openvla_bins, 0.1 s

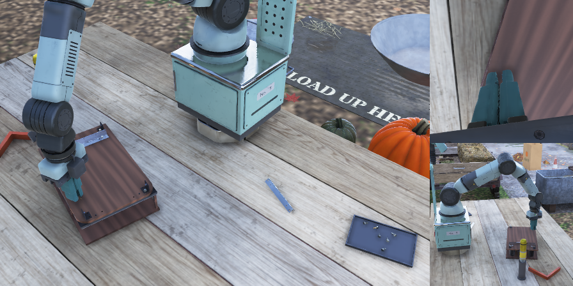R -323 115 1042, 2 75 66, 46 -60 66, 6. Camera 871, -1 -75 -66

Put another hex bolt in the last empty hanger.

127 130 131 127 128 128 0
